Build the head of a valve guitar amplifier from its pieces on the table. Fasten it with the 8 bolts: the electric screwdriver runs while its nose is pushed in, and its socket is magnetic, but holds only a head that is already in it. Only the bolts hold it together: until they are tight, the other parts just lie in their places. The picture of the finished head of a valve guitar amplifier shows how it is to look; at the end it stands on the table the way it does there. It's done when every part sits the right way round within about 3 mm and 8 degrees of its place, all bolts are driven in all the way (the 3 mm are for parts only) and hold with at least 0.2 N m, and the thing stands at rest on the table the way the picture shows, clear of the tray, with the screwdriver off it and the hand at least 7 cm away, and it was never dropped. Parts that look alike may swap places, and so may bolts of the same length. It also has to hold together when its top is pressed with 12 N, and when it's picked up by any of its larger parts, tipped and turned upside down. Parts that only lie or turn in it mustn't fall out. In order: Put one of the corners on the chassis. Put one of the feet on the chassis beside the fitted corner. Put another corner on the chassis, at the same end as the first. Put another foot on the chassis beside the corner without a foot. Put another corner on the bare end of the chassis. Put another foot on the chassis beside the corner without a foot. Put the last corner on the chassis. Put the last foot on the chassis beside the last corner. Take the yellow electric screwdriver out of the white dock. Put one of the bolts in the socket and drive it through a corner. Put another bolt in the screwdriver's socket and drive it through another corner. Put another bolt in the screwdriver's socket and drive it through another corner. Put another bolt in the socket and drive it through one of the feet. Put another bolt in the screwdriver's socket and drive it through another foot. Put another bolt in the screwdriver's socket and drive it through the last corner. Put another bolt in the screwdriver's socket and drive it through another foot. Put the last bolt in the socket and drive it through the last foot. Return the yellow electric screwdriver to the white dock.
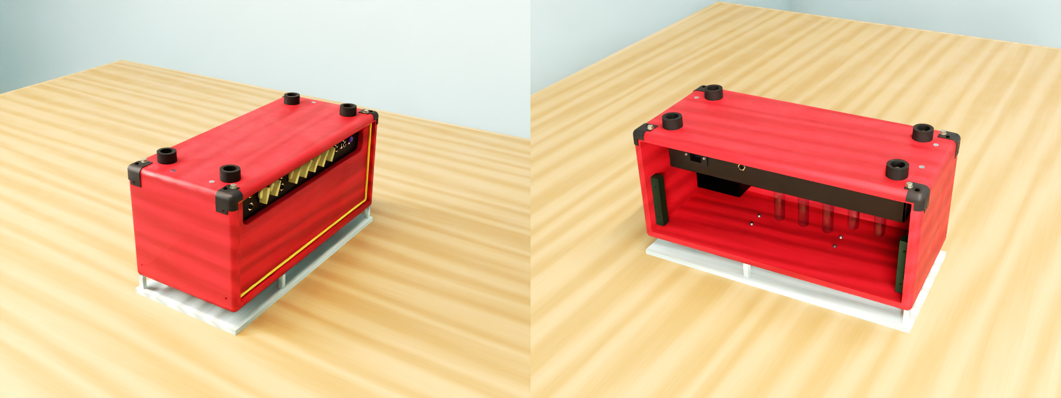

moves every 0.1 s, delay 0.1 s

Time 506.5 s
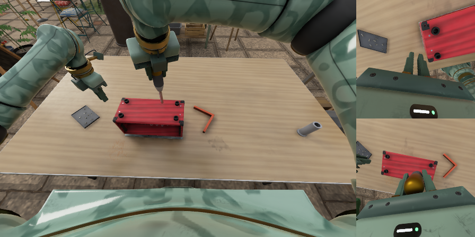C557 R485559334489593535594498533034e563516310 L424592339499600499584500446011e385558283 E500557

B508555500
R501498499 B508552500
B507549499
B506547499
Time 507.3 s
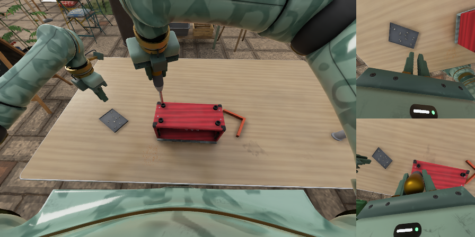C557 R485559335489593535594498533034e564516310 L424592339499600499584500446011e385558283 E500557

B504528500
B504524500
B503519499
B502515500
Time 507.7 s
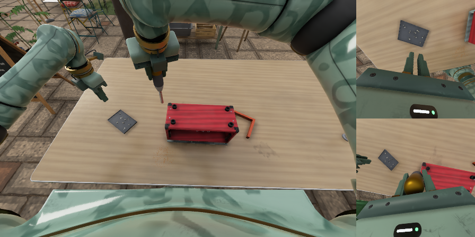C557 R485559335489593535594498533034e563516310 L424592339499600499584500446011e385558283 E500557

B501511500
B501506500
hold
hold
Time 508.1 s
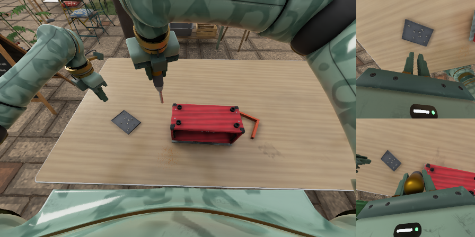C557 R485559335489593535594498533034e564516310 L424592339499600499584500446011e385558283 E500557

hold
hold
hold
hold
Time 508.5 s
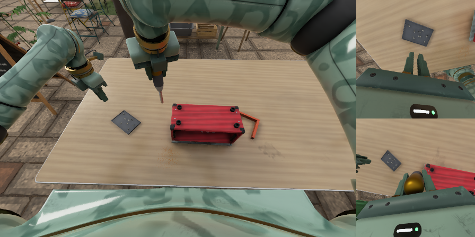C557 R485559335489593535594498533034e563516310 L424592339499600499584500446011e385558283 E500557

hold
hold
hold
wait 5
L500504498
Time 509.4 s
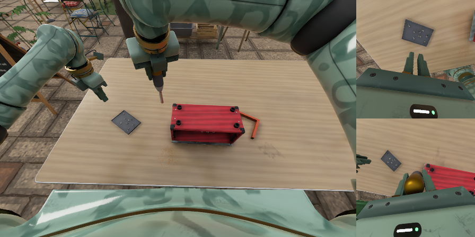C557 R485559335489593535594498533034e563516310 L424592339499600499584500446011e385558283 E500557

L500509497
L500517497
L499525497
L498534496500499500500
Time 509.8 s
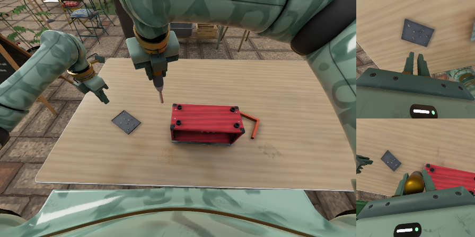C557 R485559335489593535594498533034e563516310 L424596338499600499584500446011e385561281 E500557

L498540495
L498543494
L498542494501500500500
L498537495e508524485
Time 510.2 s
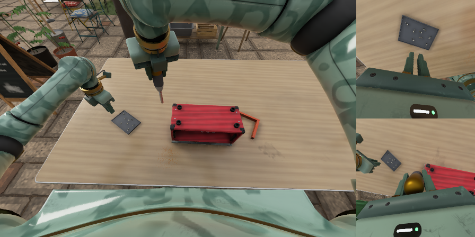C557 R485559335489593535594498533034e563516310 L423613336500600499585500447011e387571276 E500557

L499531496501499500500
L500523496
L501516497
L501508498
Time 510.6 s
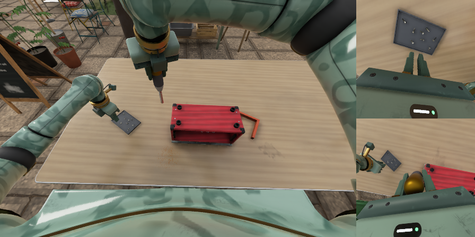C557 R485559335489593535594498533034e563516310 L423627335500600499585500448011e390579271 E500557

hold
hold
hold
hold
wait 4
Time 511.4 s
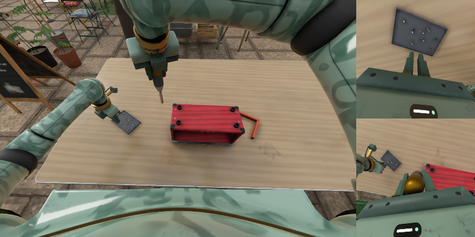C557 R485559335489593535594498533034e563516310 L423629334500600500585500448011e390580270 E500557

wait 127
L499500503503498501500
L499500507506495501500
L499499513512492502500
L498497520518488502500
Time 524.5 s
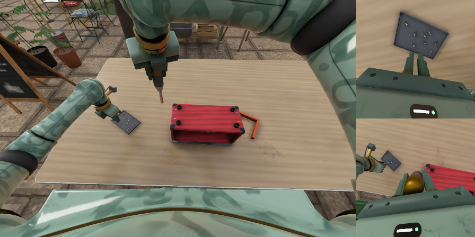C557 R485559335489593535594498533034e563516310 L423629337498600506588504452011e390581270 E500557

L498495526523487502500
L498493530528487502500
L498490532531489502500
L499487532532493501500e504513481
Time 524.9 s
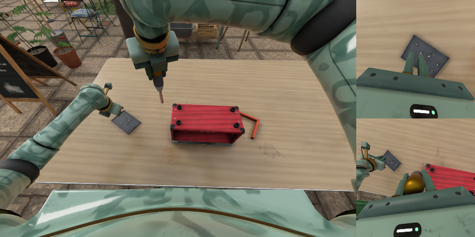C557 R485559335489593535594498533034e563516310 L422627349492591539595520474011e391584265 E500557

L502483530533497501500
L505480528533501501500
L508477526532506501500
L511476523531510501500
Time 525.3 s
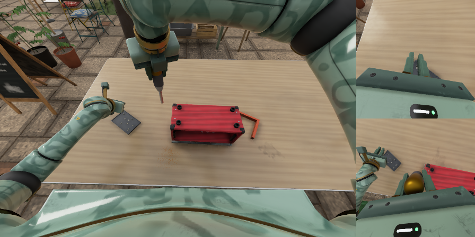C557 R485559335489593535594498533034e563516310 L423620362490564576595529488011e392589258 E500557

L515477518529515501500
L520477513527519502500
L524479507525522504500
L527482502522525505500
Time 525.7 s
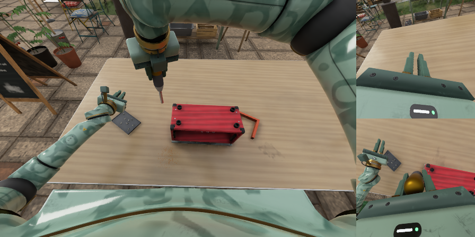C557 R485559335489593535594498533034e563516310 L430610369509529595591537480011e391590253 E500557

L530488497518528507500
L530493493514529509500
L530498490510530511500
L529503488506531514500
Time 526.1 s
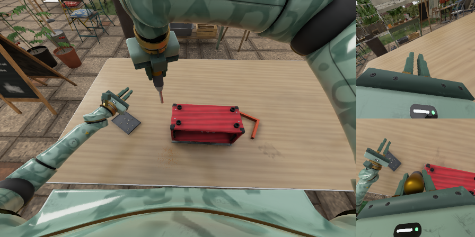C557 R485559335489593535594498533034e563516310 L442606368545509589573553458011e390589252 E500557

L525509486502530516500
L520515484499529518500e482463531
L514520482495527520500
L508523481492524522500
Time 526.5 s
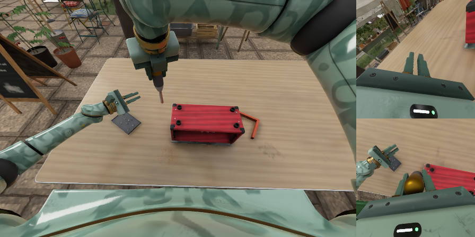C557 R485559335489593535594498533034e563516310 L453611362575522563535567435011e384578263 E500557

L501526481490521524500
L495527483489519526500
L490527484488515527500
L486527485487512528500
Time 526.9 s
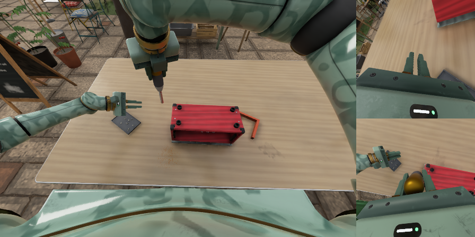C557 R485559335489593535594498533034e563516310 L453622354576555535491562422011e381563275 E500557

L481524487486509529500
L477521489487506530500
L474517491488502530500
L471515491488499531500
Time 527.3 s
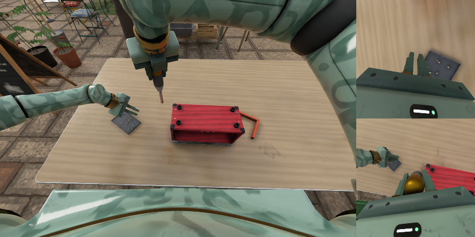C557 R485559335489593535594498533034e563516310 L445632349549586514461536416011e384552285 E500557

L471512493490498529500
L473509495492497526500
L478507496494496521500
L484506497496497516500
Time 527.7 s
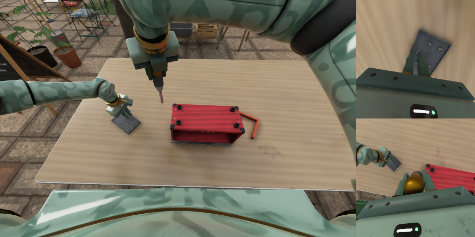C557 R485559335489593535594498533034e563516310 L433637346512599503455508411011e391544294 E500557

L490505498498498509500
L495503499
L498502499
hold
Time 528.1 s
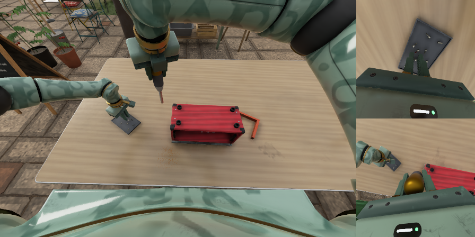C557 R485559335489593535594498533034e563516310 L429639346501600501457501410011e394543297 E500557

hold
hold
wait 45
L501501500500505501500
L501503500500511501500
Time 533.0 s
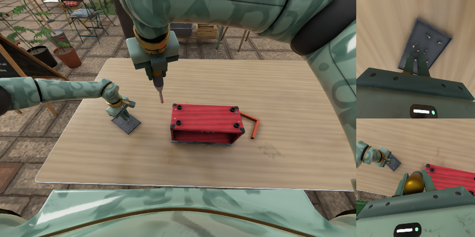C557 R485559335489593535594498533034e563516310 L429639346501600501456501410011e394544297 E500557

L500505500500513501500
L499505500500511500500
L500504500500506500500
L500503500
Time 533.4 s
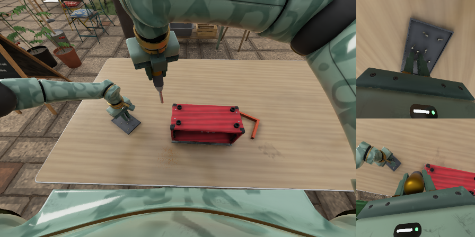C557 R485559335489593535594498533034e563516310 L429642346500600501442500419011e396544297 E500557

L500502500
L500502499
hold
L500501499
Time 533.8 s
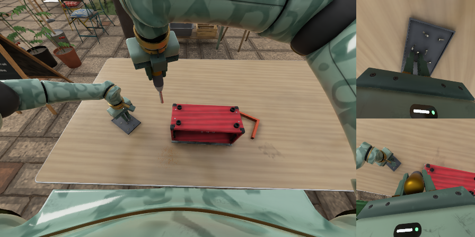C557 R485559335489593535594498533034e563516310 L429643346500600501441500419011e396545298 E500557

L500501499
L500502499
L500502500
L500499499
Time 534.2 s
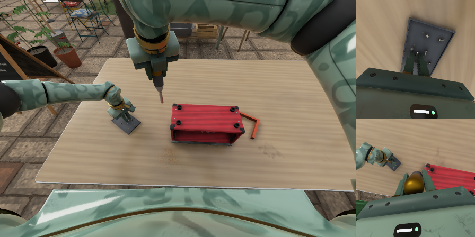C557 R485559335489593535594498533034e563516310 L429643346500600501441500419011e396546298 E500557

hold
L500499500
hold
hold
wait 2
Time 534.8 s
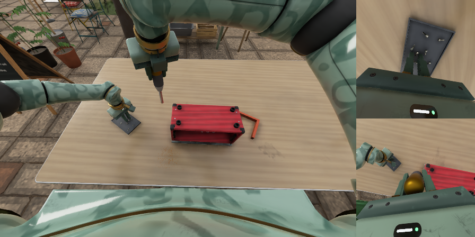C557 R485559335489593535594498533034e563516310 L429643346500600501441500419011e396546298 E500557

hold
L500500500
L500500500500500500497
hold
L500500499500500500497
hold
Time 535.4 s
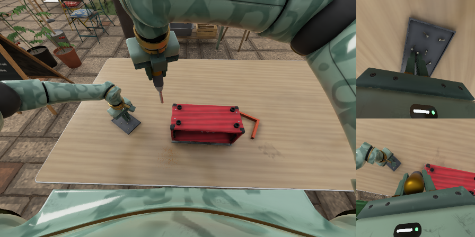C557 R485559335489593535594498533034e563516310 L429643346500600500441500419006e396546298 E500557

hold
hold
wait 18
L501498499
L502494498500499499500
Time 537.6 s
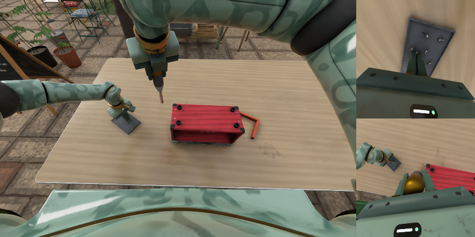C557 R485559335489593535594498533034e563516310 L429643346500600500441500419002e396546298 E500557

L506488496500495496500
L512483492500490492500
R500501500499500502500 L520479488501483487500
R501504502497500506500 L527475485501476482500
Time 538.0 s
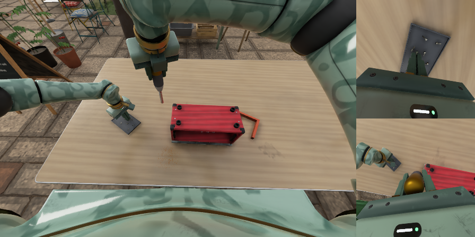C557 R485559335489593535594499533034e563516310 L432639344506600500448503415002e393544296 E500557

R502510504494500511500 L532474481500471478500
R502515505490499516500 L535474478499469475500
R501521507487499521500 L536475477499467474500
R501525508486499524500 L536476478498467474500
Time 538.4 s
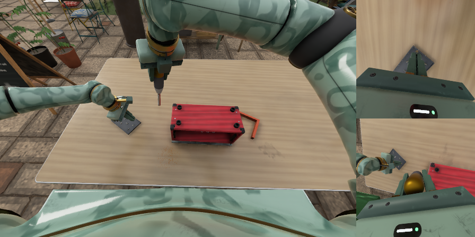C557 R485564336475593526593516533034e570525311 L445629337534594509488514402002e382544285 E500557

R500525506487499523500 L534477479498470476500
R498524504490499519500 L531477481498474478500
R495520501493500512500 L524480485498480482500
R493516498496500506500 L515487489499487487500
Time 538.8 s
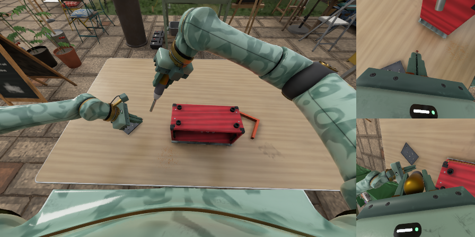C557 R485574339445583509582550528034e580547308 L459619328556579527536506407002e374547273 E500557

R493511497499500503500 L508493494500493493500
R496507497 L503497497
R499502498
R500500499
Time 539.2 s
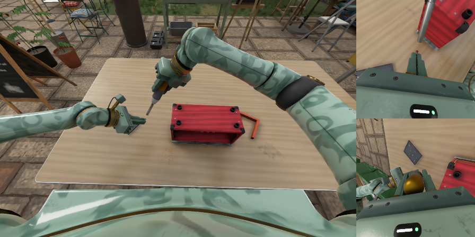C557 R482580339440580507578556527034e580553307 L463615325561572533548500412002e373549270 E500557

hold
hold
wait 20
R500500499
R499502498
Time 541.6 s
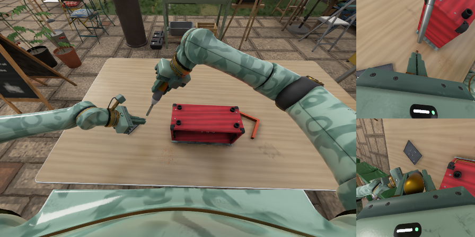C557 R482580339440580507578556527034e580553307 L463615325561572533548500412002e373549270 E500557

R498503497499499500500
R497503497
R497503497
R498503497
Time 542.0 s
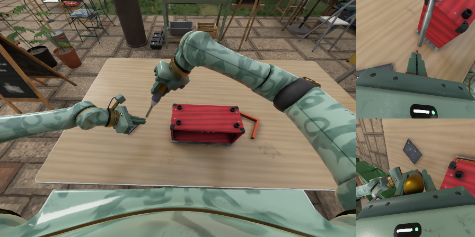C557 R481582338441580506578556527034e579554307 L463615325561572533548500412002e373549270 E500557

R498503498
R498503498
R498503498
R498502498
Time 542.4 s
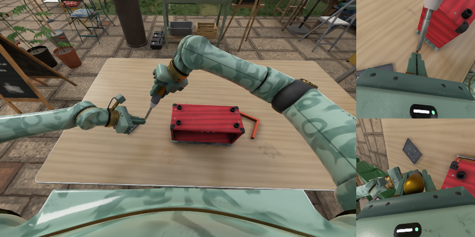C557 R480584337441580506578556527034e578555306 L463615325561572533548500412002e373549270 E500557

R498502498
R499501498
R499501498
R499501498 L501498500
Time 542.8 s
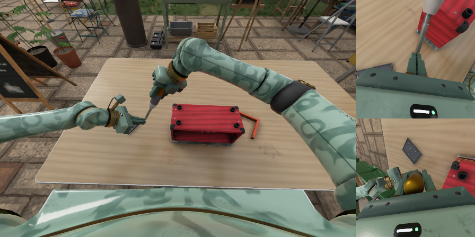C557 R480585337441580506578556527034e578556306 L463615325561572533548500412002e373549270 E500557

R501498499 L500498499
hold
hold
hold
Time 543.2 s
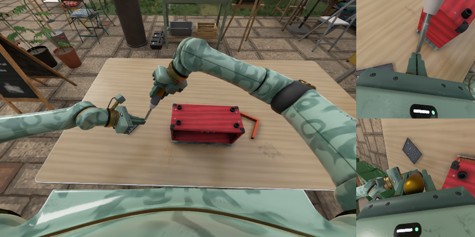C557 R480585337441580506578556527034e578556306 L463615325561572533548500412002e373549269 E500557

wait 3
R500499500500500501500
R499500500
hold
R499499500
R499499499
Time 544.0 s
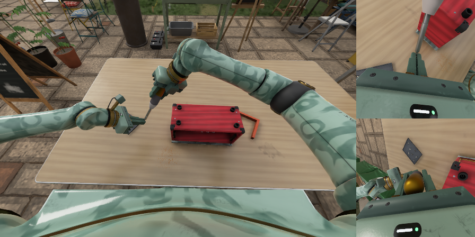C557 R479586337440580506578557527034e578556306 L463615325561572533548500412002e373549269 E500557

R499499497
hold
R501500497 L501499500
hold
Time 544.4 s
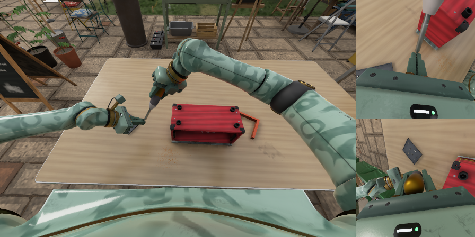C557 R479585337440580506578556527034e578556306 L463615325561572533548500412002e373549269 E500557

R501501499
R500501500
R500500501
R498499500502497501500
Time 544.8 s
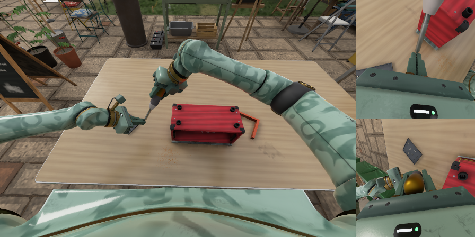C557 R480586337440580506578557527034e578557306 L463615325561572533548500412002e373549270 E500557

R497498499506492503500
R497498498508488505500
R499498497508486506500
R499499497508486506500
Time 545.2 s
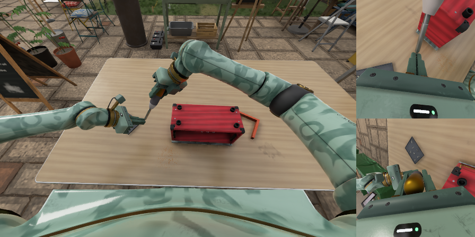C557 R479585337436577504571557541034e579558305 L463615325561572533548500412002e373549269 E500557

R500499497508486505500
R500499498508486505500
R500499499508485505500
R499500499508485505500
